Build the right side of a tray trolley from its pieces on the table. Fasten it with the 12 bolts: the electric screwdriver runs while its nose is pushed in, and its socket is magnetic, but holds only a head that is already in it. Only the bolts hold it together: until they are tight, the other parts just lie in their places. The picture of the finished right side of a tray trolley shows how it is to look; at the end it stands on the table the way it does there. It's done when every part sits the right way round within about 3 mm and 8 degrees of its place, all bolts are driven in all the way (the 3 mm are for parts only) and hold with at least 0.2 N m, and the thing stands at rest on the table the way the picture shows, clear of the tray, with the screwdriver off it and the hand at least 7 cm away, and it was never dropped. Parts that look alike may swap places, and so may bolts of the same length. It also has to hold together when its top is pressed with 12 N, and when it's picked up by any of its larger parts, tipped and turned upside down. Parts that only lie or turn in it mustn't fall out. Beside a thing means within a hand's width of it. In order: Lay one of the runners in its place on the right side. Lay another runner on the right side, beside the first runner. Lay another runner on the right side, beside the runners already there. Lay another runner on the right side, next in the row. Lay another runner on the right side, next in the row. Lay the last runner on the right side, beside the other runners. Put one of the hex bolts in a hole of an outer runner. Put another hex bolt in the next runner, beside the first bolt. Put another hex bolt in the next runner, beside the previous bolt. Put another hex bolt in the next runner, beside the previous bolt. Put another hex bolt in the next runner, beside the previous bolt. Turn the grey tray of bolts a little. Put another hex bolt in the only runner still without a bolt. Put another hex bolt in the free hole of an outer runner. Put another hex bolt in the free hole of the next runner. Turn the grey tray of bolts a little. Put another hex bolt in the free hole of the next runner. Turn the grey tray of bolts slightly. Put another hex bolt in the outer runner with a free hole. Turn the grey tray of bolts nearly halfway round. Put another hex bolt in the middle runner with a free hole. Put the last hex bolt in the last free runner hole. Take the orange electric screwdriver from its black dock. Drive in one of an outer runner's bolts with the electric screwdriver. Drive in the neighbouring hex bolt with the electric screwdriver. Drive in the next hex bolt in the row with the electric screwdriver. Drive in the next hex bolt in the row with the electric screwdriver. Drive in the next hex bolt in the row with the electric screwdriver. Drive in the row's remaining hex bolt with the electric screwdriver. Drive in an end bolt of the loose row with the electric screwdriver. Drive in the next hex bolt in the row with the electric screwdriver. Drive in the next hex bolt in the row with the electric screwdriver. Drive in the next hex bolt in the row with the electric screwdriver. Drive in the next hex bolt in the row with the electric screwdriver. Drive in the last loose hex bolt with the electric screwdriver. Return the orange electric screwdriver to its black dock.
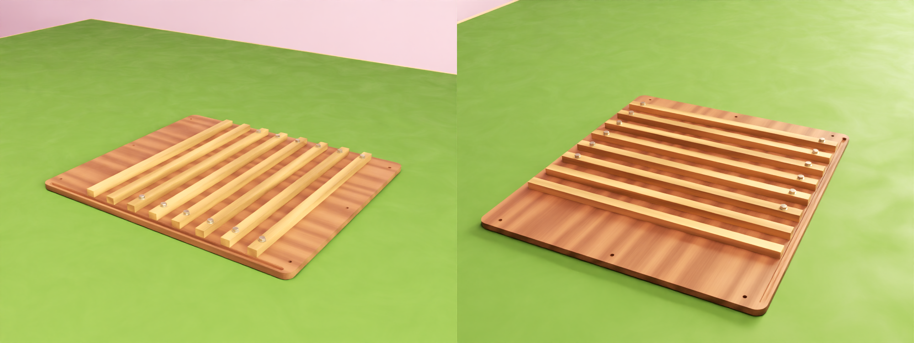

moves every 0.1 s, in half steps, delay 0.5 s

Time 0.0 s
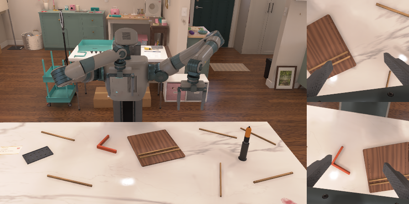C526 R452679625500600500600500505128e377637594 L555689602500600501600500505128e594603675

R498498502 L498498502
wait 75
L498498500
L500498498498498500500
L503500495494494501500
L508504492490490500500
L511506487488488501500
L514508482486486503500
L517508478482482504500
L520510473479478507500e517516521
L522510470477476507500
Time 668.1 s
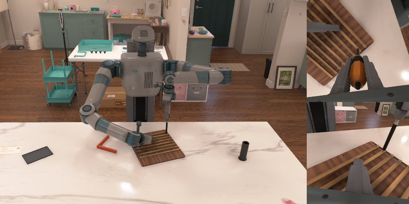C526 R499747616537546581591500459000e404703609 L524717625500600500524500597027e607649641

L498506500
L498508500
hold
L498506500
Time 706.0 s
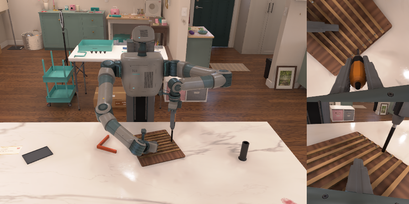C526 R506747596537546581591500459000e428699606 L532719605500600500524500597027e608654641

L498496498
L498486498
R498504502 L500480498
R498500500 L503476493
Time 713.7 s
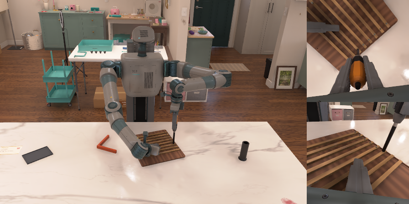C526 R509747590537546581591500459000e442697607 L534718598500600500524500597027e607654640

hold
L498506500
hold
hold
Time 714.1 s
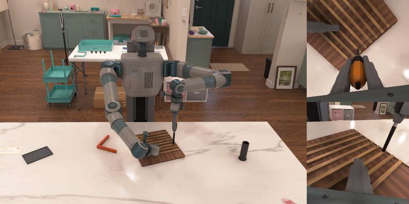C526 R509747590537546581591500459000e442697607 L534718598500600500524500597027e607654640

L498506498
hold
hold
L496506501
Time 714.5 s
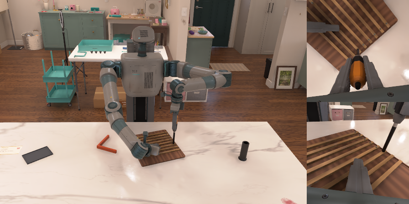C526 R509747590537546581591500459000e442697607 L534719598500600500524500597027e607654640

hold
L496508501
L498506500
hold
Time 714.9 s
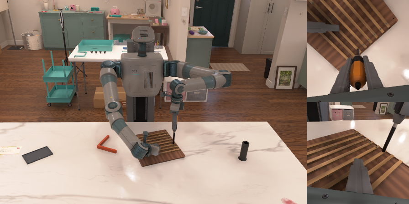C526 R509747590537546581591500459000e442697607 L534719598500600501524499597027e607654640

L498506500
hold
hold
L498508500
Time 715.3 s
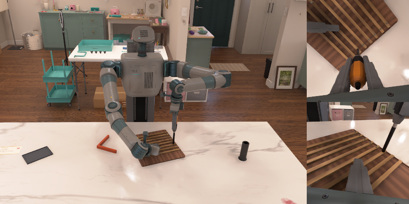C526 R509747590537546581591500459000e442697607 L534719598501600500524499597027e607654640

hold
hold
hold
hold
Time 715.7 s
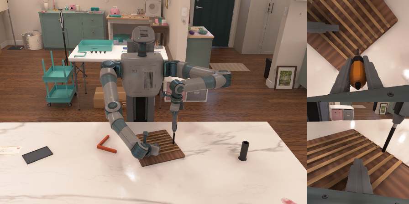C526 R509747590537546581591500459000e442697607 L534719598500600500524500597027e607654640

hold
hold
hold
hold
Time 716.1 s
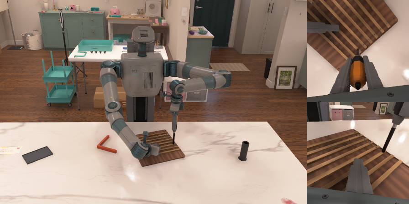C526 R509747590537546581591500459000e442697607 L534719598500600500524500597027e607654640

hold
hold
hold
L498508500
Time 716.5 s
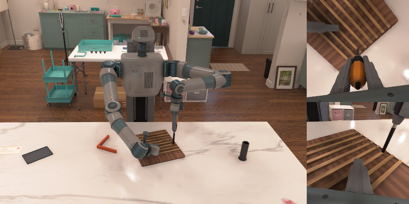C526 R509747590537546581591500459000e442697607 L534719598500600500524500597027e607654640

hold
hold
hold
hold
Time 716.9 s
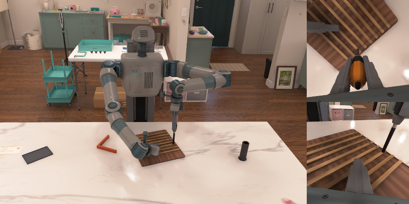C526 R509747590537546581591500459000e442697607 L534719598500600500524500597027e607654640

hold
hold
hold
hold
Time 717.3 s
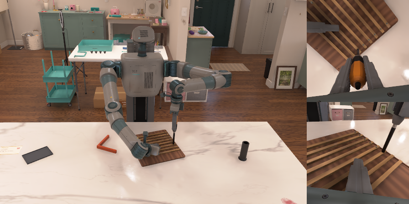C526 R509747590537546581591500459000e442697607 L534719598500600500524500597027e607654640

hold
hold
hold
hold
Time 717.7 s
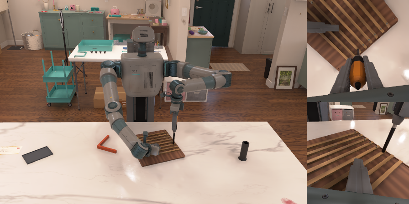C526 R509747590537546581591500459000e442697607 L534719598500600500524500597027e607654640

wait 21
L498502500
L496496501
L496488501
L494480501
L479474505
L455470510e471478482
L426480517
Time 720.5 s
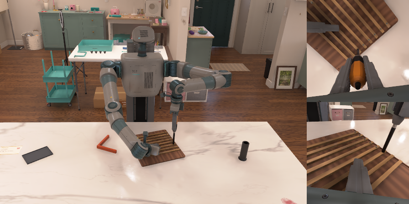C526 R509747590537546581591500459000e442697607 L534719598500600500524500597027e607654640

L404488520
L393496524
L389496525
L389496525
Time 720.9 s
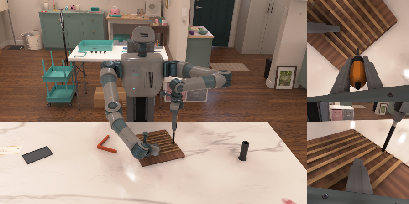C526 R509747590537546581591500459000e442697607 L533717598500600500524500597027e607653640

L389494525e408488457
L389494525
L391494525
L391494527
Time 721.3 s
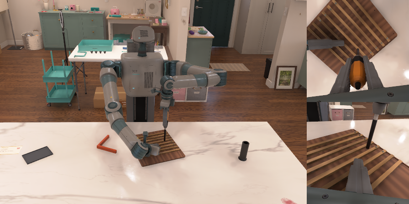C526 R509747590537546581591500459000e442697608 L518714601500600500524500597027e596649633

L391494527
L405496524
L424498519
L454498513
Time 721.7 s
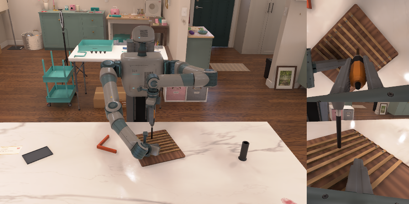C526 R509747590537546581591500459000e443696608 L498714605500600500524500597027e580647625

L477496507
hold
hold
hold
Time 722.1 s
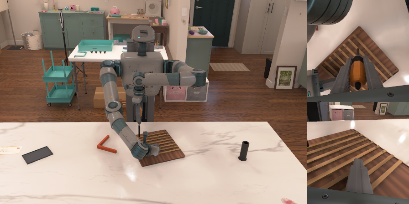C526 R509747590537546581591500459000e443696608 L478713609501600500524500597027e562646620

hold
hold
hold
hold
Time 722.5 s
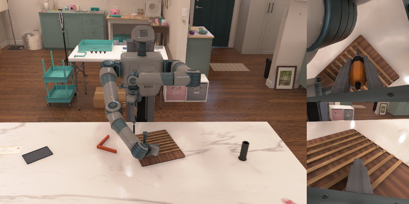C526 R509747590537546581591500459000e443696608 L472713611500600500524500597027e556646619

hold
hold
hold
L500498502
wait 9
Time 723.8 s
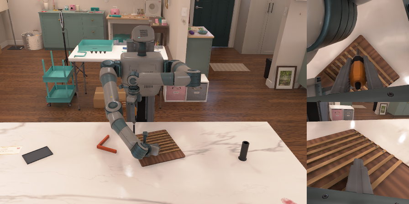C526 R509747590537546581591500459000e443696608 L472713611500600500524500597027e556646619

hold
hold
hold
hold
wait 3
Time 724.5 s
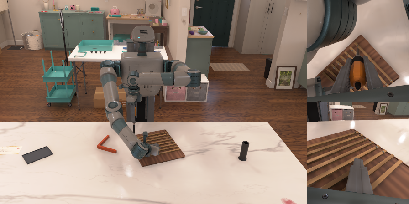C526 R509747590537546581591500459000e443696608 L472713611500600500524500597027e556646619

hold
L498498502
L495502503
L490504502
L488504503
L489504505
L491504504
L493504504
L495504503
L497506503
L498506502
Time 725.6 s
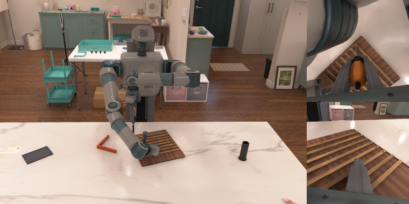C526 R509747590537546581591500459000e443696608 L471714611500600500524500597027e555646619

L500504502
L500504502e498498500
hold
L500504502
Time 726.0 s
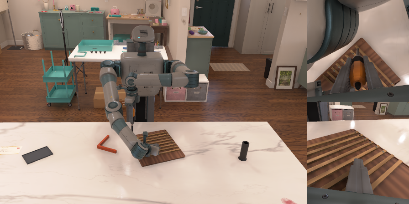C526 R509747590537546581591500459000e443696608 L469716611500600500524500597027e553647618

L502506502
L502506502
hold
L502506502
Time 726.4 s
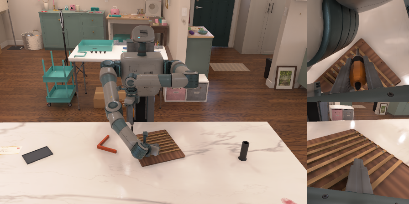C526 R509747590537546581591500459000e443696608 L469717611500600500524500597027e553647618

hold
L500508500
L500508500
L502510500
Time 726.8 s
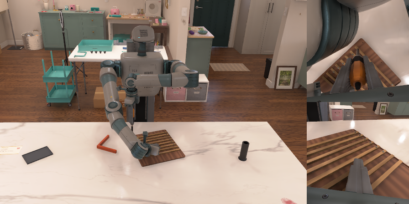C526 R509747590537546581591500459000e443696608 L469717612500600500524500597027e553647618

hold
hold
L500508498
L500508500
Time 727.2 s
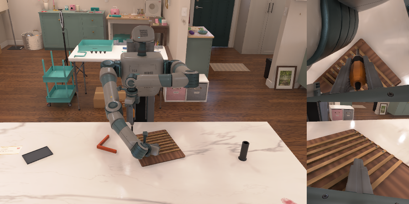C526 R509747590537546581591500459000e443696608 L469717612499600500524500597027e554647618

hold
hold
L500508502
hold
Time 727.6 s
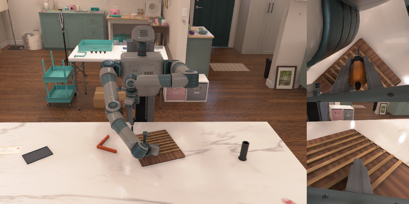C526 R509747590537546581591500459000e443696608 L469718612500600500524499597027e553647618

hold
hold
hold
hold
